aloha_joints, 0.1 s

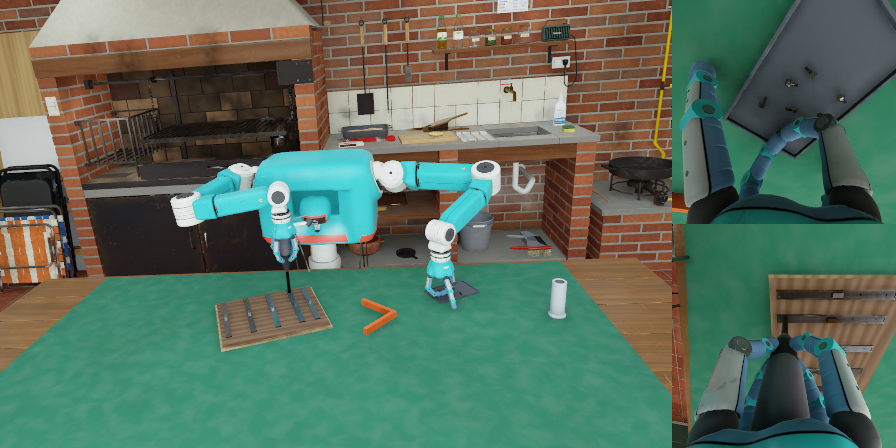R joints 85 36 -65 120 92 -96 123, 329 -66 904, -2 -1 -100, 93 -37 -2, 22, tips 0 -17 123, 17 0 123, 0 19 122, -19 0 123. L joints 34 90 -51 122 -100 70 155, 340 423 768, 0 0 -100, -39 92 0, 0, tips 0 5 111, 87 0 116, 0 -6 112, -87 0 115. Torso joints 364. Base. Camera 1813 335 1543, -93 -14 -33, -13 99 -7
[0.597, 1.572, -0.898, 2.125, -1.745, 1.221, 2.713, 0.00, 0.000, 0.005, 0.111, 0.087, 0.000, 0.116, 0.000, -0.006, 0.112, -0.087, 0.000, 0.115, 1.481, 0.621, -1.141, 2.093, 1.599, -1.679, 2.141, 0.18, 0.000, -0.017, 0.123, 0.017, 0.000, 0.123, 0.000, 0.019, 0.122, -0.019, 0.000, 0.123, 0.364, 0.000, 0.000, 0.000]

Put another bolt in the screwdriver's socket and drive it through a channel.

[0.639, 1.591, -0.867, 2.152, -1.694, 1.272, 2.722, 0.00, 0.000, 0.003, 0.110, 0.086, 0.000, 0.116, 0.000, -0.002, 0.109, -0.087, 0.000, 0.116, 1.504, 0.629, -1.117, 2.091, 1.637, -1.695, 2.141, 0.06, -0.001, 0.005, 0.110, -0.013, -0.005, 0.103, -0.001, -0.008, 0.106, 0.011, -0.004, 0.105, 0.364, 0.000, 0.000, 0.000]
